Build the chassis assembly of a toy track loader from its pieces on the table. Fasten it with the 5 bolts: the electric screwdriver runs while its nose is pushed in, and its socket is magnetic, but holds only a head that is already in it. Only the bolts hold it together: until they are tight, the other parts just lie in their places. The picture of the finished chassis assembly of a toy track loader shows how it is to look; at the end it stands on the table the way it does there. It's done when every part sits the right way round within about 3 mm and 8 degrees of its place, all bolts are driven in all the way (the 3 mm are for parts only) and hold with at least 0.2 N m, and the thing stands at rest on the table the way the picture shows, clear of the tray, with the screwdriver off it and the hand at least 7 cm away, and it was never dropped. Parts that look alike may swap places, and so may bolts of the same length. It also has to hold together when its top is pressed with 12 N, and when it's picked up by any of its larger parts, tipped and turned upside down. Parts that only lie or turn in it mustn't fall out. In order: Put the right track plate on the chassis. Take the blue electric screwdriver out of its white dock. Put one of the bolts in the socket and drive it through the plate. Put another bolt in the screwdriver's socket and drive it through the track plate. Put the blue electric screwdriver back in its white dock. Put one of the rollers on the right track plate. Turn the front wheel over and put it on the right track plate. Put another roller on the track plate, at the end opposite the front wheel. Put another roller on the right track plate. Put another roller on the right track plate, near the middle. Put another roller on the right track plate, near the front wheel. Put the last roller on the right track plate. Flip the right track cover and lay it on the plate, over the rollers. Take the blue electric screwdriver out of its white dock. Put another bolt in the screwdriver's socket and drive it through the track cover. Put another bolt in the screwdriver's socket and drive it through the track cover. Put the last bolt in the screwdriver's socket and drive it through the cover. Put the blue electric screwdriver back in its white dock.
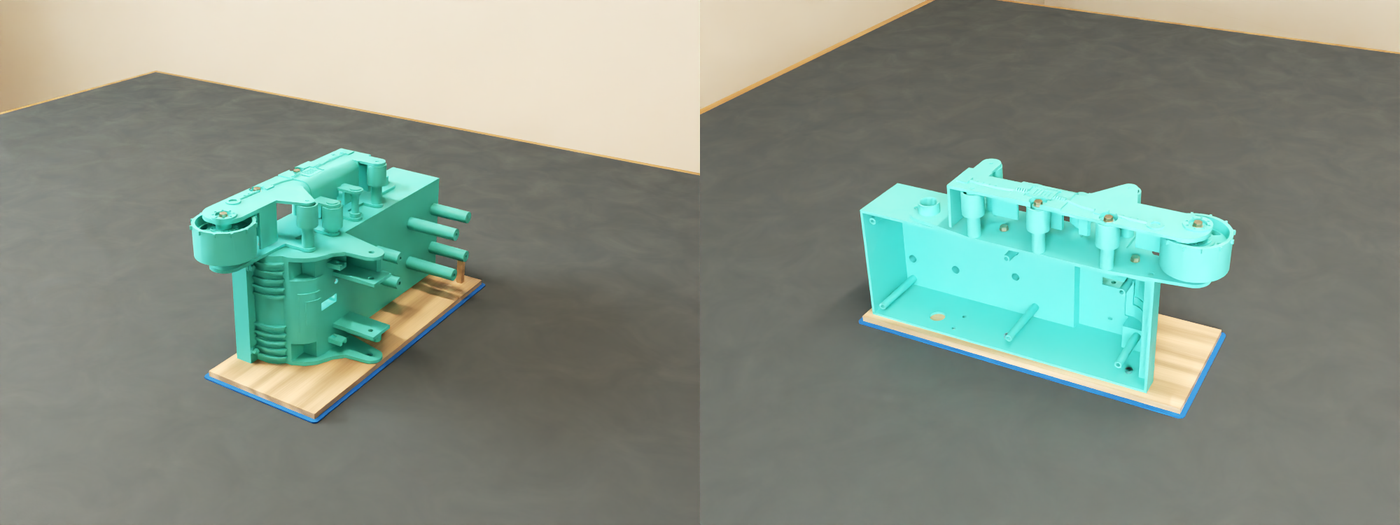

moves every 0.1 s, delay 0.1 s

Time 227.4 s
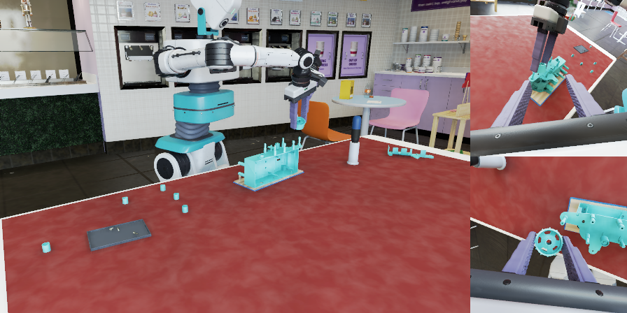C517 R562570576506593536426528439049e491503524 L570544612465544417411456514066e558514733

R504513488488498508500 L519514524530497490500
R502509493493499504500 L520512524530497489500e517484476
R500506497497499502500 L520511524530497489500
R500504499 L519510524529497489500
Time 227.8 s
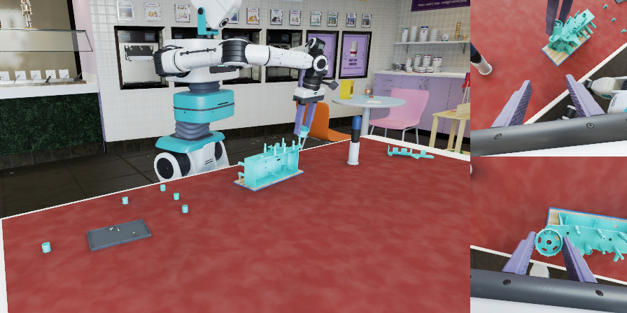C517 R564577569488598513426500432049e501502536 L579550624479584450405470489066e564509725

L517509523527497490500
L514506519523497492500e510487475
R500499500 L511505516518498493500
L508502511513499495500
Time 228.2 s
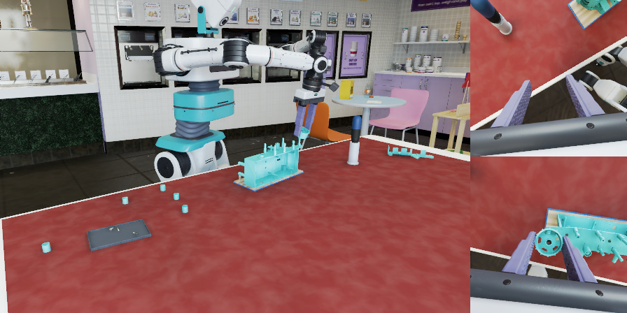C517 R564578569488598512427500432049e501503537 L587553634494599486403491476066e570503713

L505501506508499497500
L503502503504500498500
L501501501
hold
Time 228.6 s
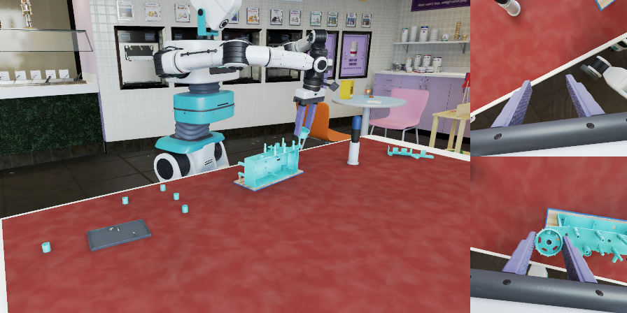C517 R564577568488598513427500432049e501503537 L590554637500600500403500474066e572501708

hold
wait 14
R500501500
R499503500500500499500
R499505499
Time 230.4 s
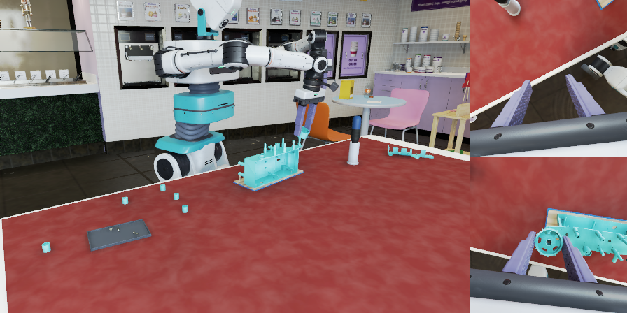C517 R564578569488598513427500432049e501503537 L590554637500600500403500475066e572501708

R499504499
R499503500
R499502501
R498501502
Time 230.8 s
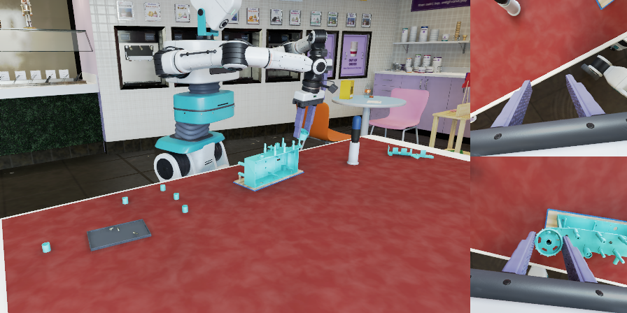C517 R564579568489599513427500432049e501504536 L590554637500600500403500475066e572501708

R498500502
R497500502498500499500
R497500502494500495500
R498500502491500491500
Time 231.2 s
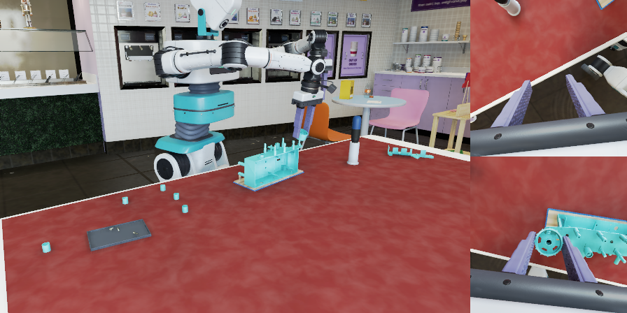C517 R563580569489599512427500432049e500503535 L590554637500600500403500475066e572501708

R498501501489500490500
R498501501488500490500e496482499
R498501500488500490500
R498501500488500489500
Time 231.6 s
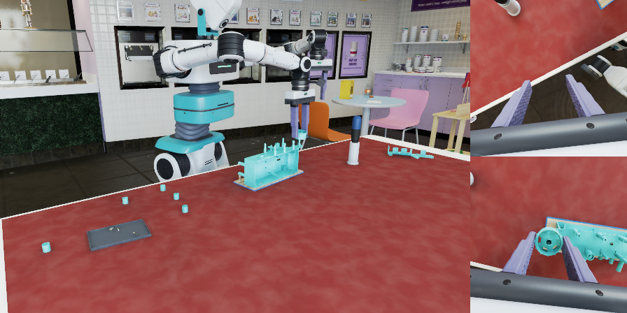C517 R563580570506600495427501432049e497497533 L590554637500600500403500475066e572501708

R499501500489500491500
R500501499494500496500
R500501498 L500500500
hold
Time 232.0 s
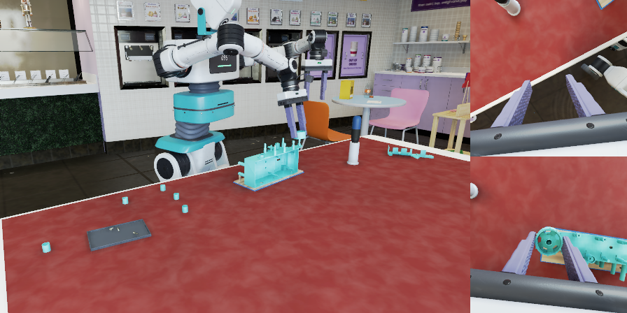C517 R562580570519596481427501432049e497492534 L590554637500600500403500475066e572500709

R500501498
hold
hold
hold
hold
hold
R500501498
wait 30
R500500498501500502500
